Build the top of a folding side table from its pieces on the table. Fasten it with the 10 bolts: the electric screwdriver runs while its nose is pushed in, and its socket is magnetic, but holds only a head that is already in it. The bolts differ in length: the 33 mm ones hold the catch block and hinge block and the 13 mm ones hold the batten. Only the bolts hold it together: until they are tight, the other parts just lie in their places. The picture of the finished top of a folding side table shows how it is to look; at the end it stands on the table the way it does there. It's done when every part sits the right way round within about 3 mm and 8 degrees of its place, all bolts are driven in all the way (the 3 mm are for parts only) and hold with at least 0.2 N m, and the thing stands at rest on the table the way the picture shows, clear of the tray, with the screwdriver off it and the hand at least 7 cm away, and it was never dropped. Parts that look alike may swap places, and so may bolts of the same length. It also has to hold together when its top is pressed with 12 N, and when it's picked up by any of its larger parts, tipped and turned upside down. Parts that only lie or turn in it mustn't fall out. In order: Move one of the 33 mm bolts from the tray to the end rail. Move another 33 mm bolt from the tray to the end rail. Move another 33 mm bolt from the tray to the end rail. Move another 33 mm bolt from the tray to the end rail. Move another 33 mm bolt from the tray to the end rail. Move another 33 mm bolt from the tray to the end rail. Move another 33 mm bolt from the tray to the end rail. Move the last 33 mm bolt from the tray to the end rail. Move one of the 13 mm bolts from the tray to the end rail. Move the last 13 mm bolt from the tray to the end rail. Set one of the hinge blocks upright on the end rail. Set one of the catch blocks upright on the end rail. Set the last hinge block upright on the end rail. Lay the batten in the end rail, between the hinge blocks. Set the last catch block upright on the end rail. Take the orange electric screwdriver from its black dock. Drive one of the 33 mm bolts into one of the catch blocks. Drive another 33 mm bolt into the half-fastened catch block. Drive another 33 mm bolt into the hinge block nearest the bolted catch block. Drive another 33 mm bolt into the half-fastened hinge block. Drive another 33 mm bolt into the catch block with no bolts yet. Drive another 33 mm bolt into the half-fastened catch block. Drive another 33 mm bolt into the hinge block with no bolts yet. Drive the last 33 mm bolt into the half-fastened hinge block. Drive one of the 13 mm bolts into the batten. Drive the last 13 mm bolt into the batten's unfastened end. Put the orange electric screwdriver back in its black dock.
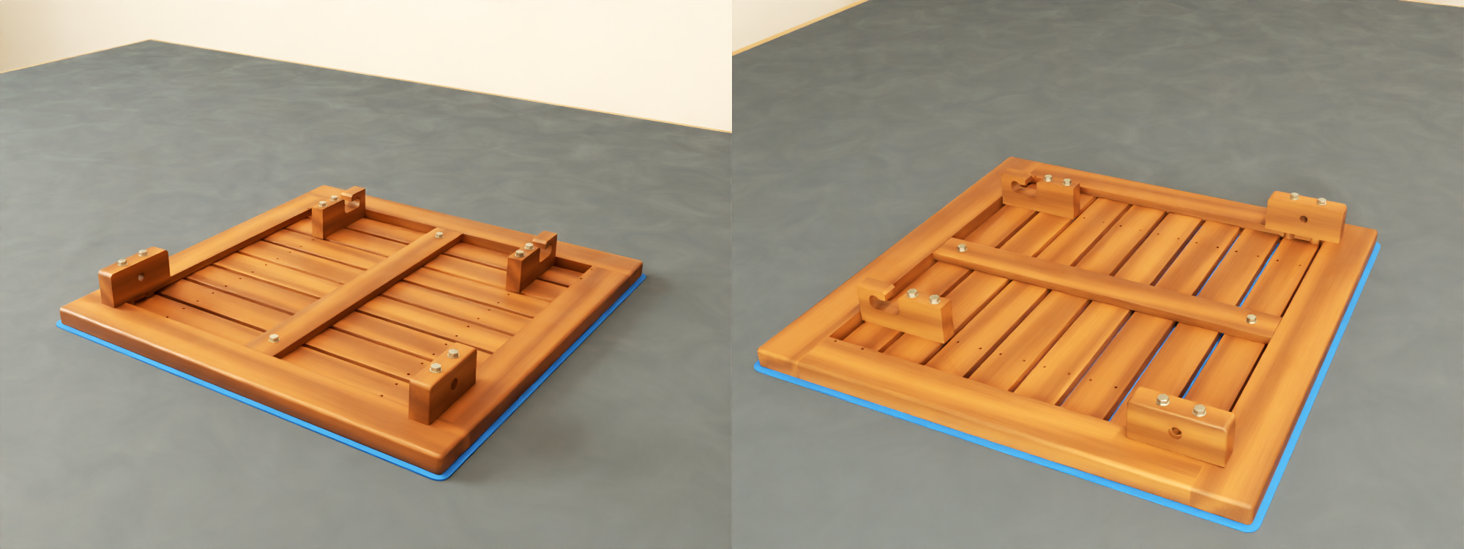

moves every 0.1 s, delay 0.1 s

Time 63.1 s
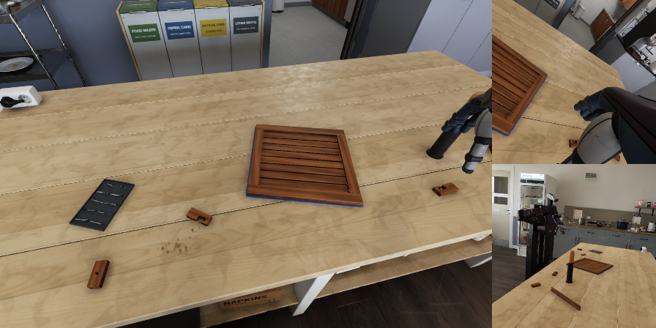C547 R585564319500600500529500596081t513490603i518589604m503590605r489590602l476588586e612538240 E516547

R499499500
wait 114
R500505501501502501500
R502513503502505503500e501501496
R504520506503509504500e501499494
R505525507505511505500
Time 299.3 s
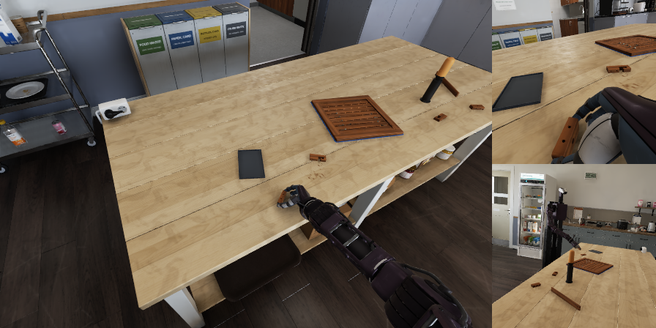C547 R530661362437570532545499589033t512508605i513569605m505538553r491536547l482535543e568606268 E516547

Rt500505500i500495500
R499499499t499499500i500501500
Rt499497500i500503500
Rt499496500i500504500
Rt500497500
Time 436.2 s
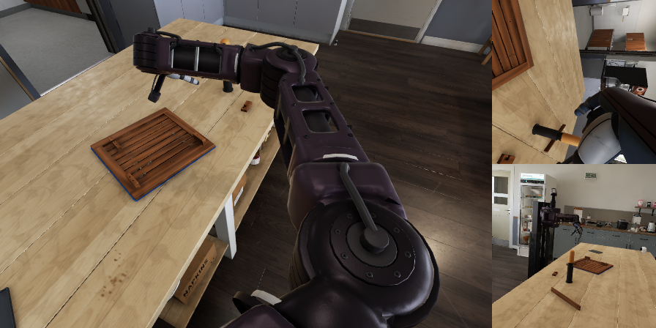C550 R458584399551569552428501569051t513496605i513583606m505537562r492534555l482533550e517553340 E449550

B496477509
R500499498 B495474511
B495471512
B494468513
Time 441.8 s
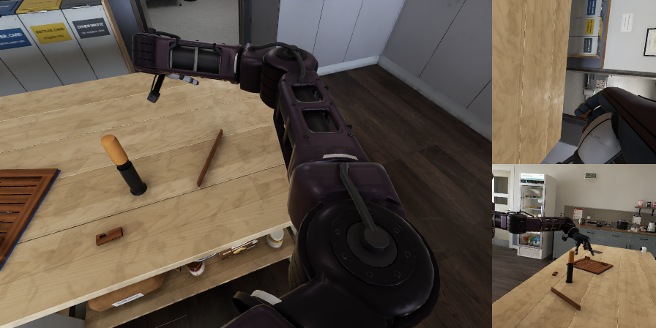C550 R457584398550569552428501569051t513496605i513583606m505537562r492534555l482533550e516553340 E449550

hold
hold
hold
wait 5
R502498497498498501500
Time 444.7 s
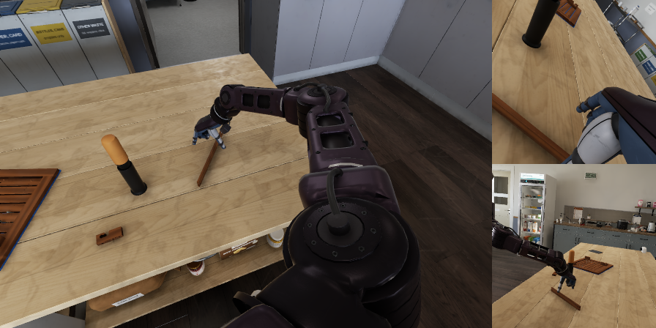C550 R469637383503600496403504523061t512490603i513589604m505537562r492534555l482533550e534570336 E449550

hold
hold
R499499498
hold
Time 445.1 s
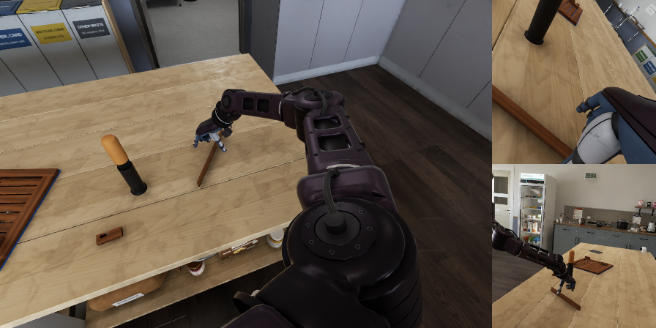C550 R469638383502600496403503522061t512490603i513589604m505537562r492534555l482533550e533570336 E449550

hold
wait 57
R502499498t501508501i500492501
R507499495t501511497i500488497
R510499494501501499500t500512494i500488492
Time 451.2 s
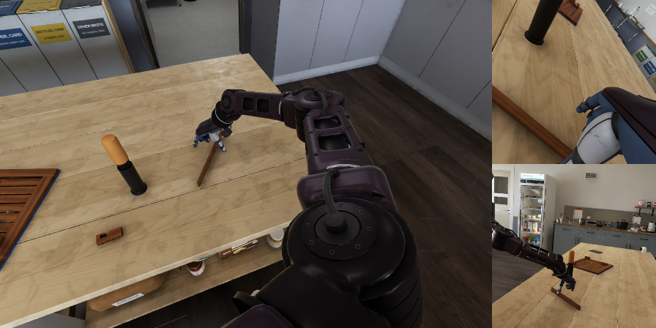C550 R469638383503600496403503522058t513491604i513586605m505537562r492534555l482533550e534570336 E449550

R511499494i500488487
R507499495i500490490
Rt503496492i500497495
Ri500498499
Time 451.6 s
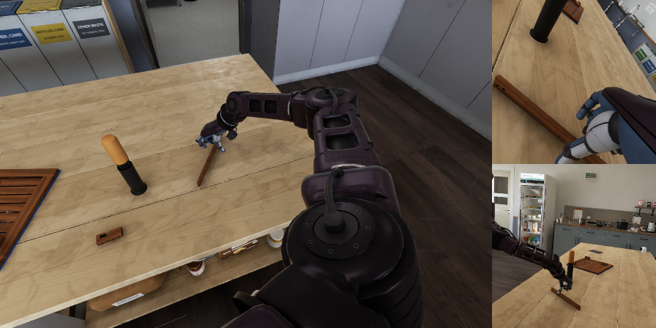C550 R473638381503600497403504523032t513508605i513567592m505537562r492534555l482533550e538569336 E449550

R500499499t499504489
Rt499501500i500496500
Rt500503502i501493499m500500498r500500498l500500498
Rt500506501i501491497m500500497l501500498
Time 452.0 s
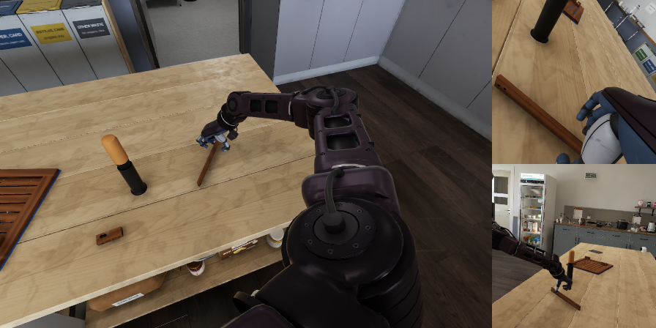C550 R473638381503600497403504523029t513509594i513566592m505537562r492534555l482533550e539569336 E449550

Rt500508498r500500497l501500498
Rt500507497m500500497l501500498
Rt500504497i500499500r500500498l500500498
Rm500500497r500500498l500500498
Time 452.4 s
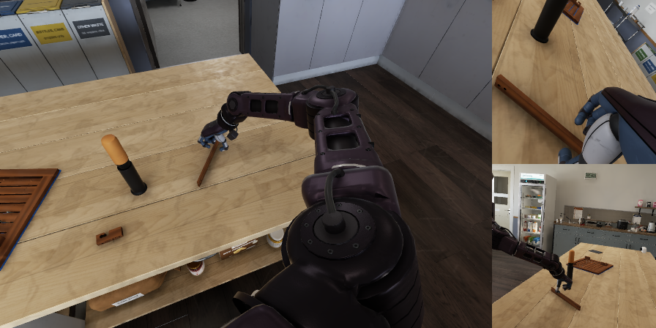C550 R474638381503600497403504523018t513516594i515557589m505537559r492534552l483533548e539569336 E449550

Rt500495497i498509503m500500504r500500502l500500502
hold
R499502499i499507501m500500505
R498508500i500502500m500500502r500500502l500500501
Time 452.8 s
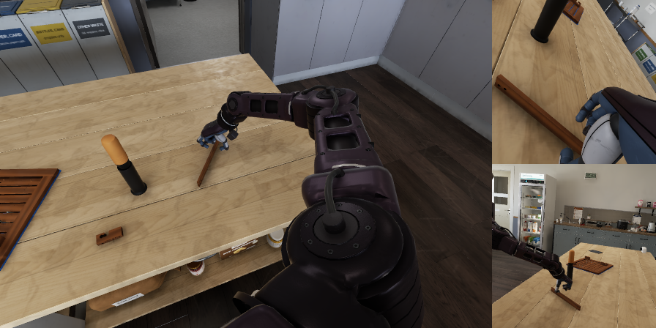C550 R473638381503600497403504523024t513514591i513565592m505537561r492534553l483533548e539569336 E449550

R496514500l500500501
R497516500
R499514499l500500501
R501511499
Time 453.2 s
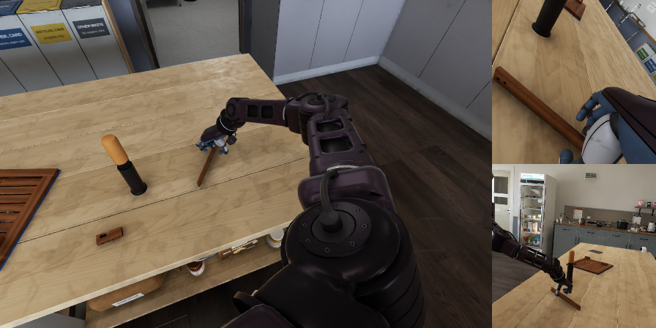C550 R473645381503600496403504523026t513513591i513566591m505537562r492534555l483533550e535573335 E449550

R501508499
R503505498
R504501497
R505499498
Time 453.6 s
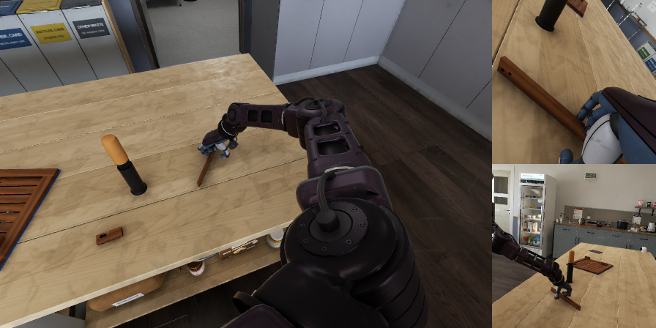C550 R473648381503600497403504523026t513513590i513566591m505537562r492534555l482533550e535574335 E449550

R504499498
R504499498
R504499498
R505499498
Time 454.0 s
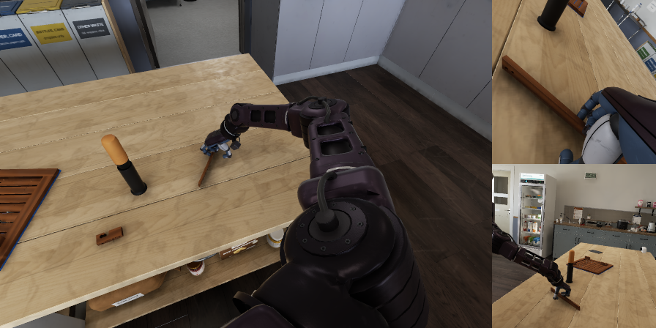C550 R475647381503600497403504523026t513513590i513566591m505537562r492534555l482533550e537574335 E449550

R504499498
R501499498
R498498499
R496496500
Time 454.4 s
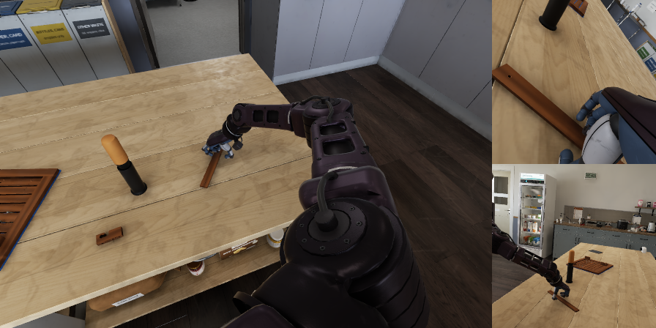C550 R476647380503600497403504523026t513513590i513566591m505537562r492534555l482533550e538573335 E449550

R494494500
R493495500
R494496500
hold
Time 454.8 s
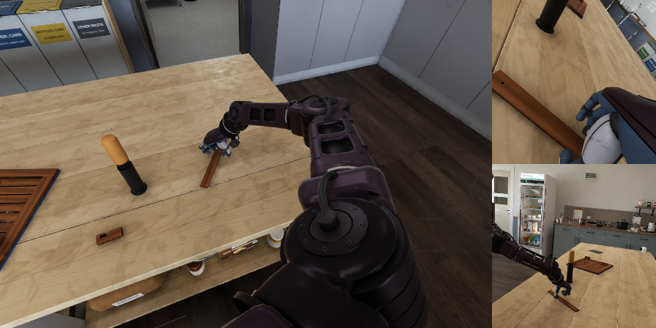C550 R474646381503600496403504523026t513513590i513566591m505537562r492534555l482533550e537573335 E449550

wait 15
Rt500503500i500497500
R500503499t500502500
R499509499500501501500t501505499i501495498m500500498r500501498l500500498e495503500
R499510499t501507499i501493498m500500497r500500497
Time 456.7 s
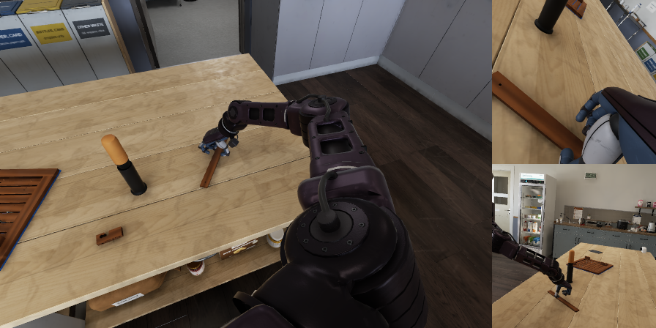C550 R474646381503600497403504523023t513515590i513564592m505537562r492534555l482533550e536573335 E449550

R499508499500500500500t501508498i501493498l501500498
R500507499t500498501i499503502m500500502r500500502l500500501
R500505499i499505502r500500502
R500503499
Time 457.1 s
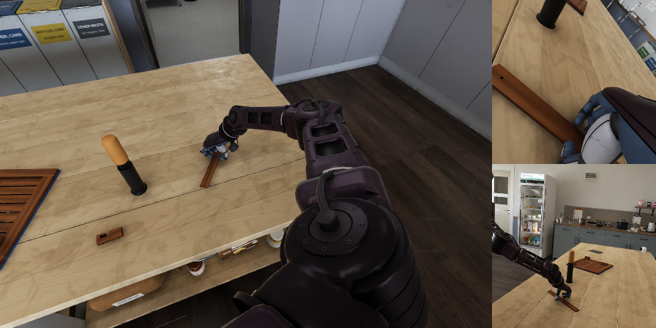C550 R474650381503600496403504524013t514521589i514558590m505537560r492534553l483533548e534575335 E449550

Rr500500501l500500501
Rt500499500i500501500
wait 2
R499501498
hold
R500501499
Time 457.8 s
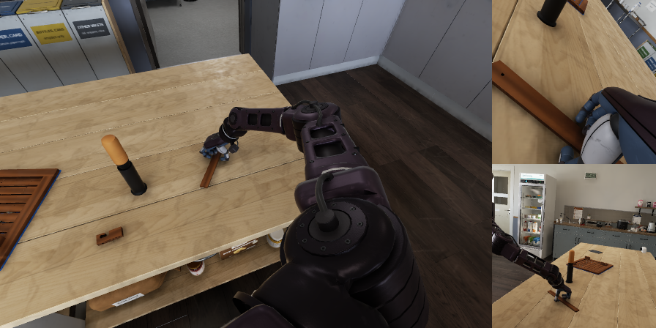C550 R473651381503600496403503524021t514516591i514562591m505537563r492534555l482533550e533576335 E449550

R500501499t500502500i500499501
Rt500505500i500496501
hold
Rt501504500i501496501
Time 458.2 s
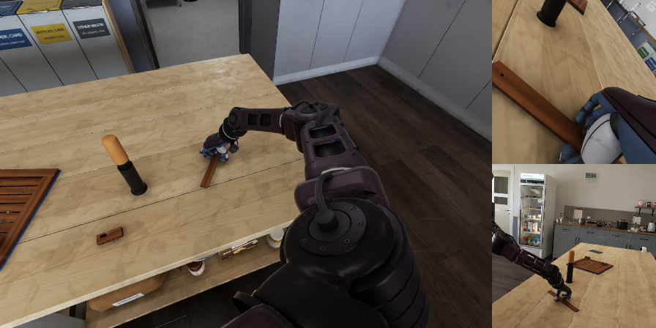C550 R473651381502600496403503524017t514519591i514560591m505537563r492534555l482533550e533576335 E449550

Ri501495501
hold
Rt499497500i500495501
Rt500501499i500498499m500500499
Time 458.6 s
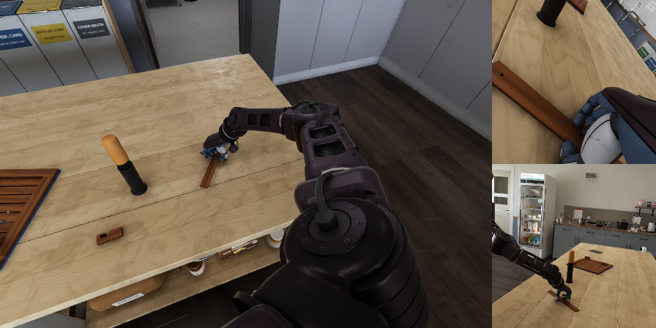C550 R473651381502600496403503524013t514521591i515555592m505537563r492534555l482533550e533576335 E449550

Rt500506497i500495497m500500497r499500498l500500498
Rt501511496i501493496
R500501499t501509497m500500497r500500497l501500498
Rt501510497i502490497m500500497l501500498
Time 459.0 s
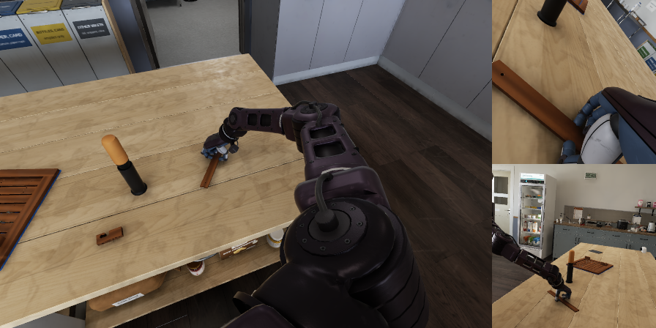C550 R473651381503600496403503524011t514522590i515555591m505537559r491534553l482533548e533576335 E449550

Rr500500498
Rm500500497r500500498l500500498
Rr500500498l500500498
Rm500500498r500500498
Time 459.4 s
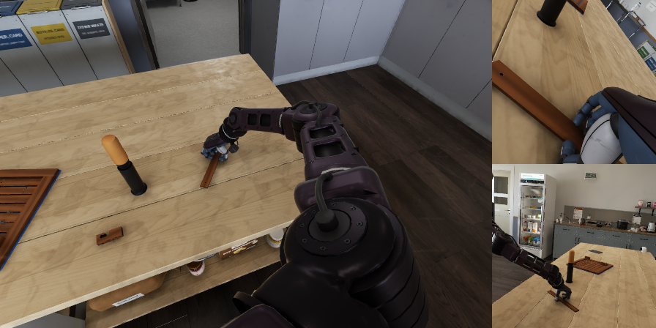C550 R473651381503600496403503524011t515522591i515555591m505537556r492534551l483533546e533576335 E449550

Rm500500498r500500498l500501498
Rm500500498r500501498
Rm500501498
Rl500501499
Rr500501499
hold
Rl500501499
Rr499501499e505534485
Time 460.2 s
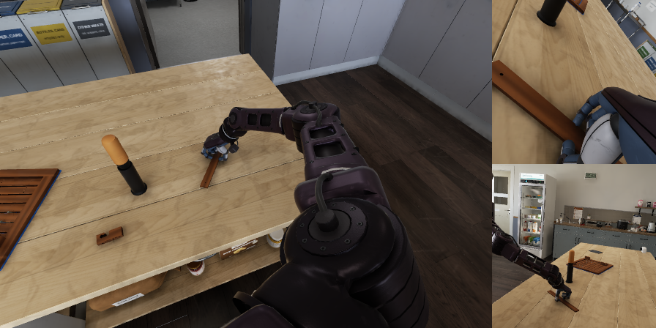C550 R473651381503600496403503524011t515522591i515555591m505538553r492535547l482535543e533576335 E449550

hold
hold
hold
hold
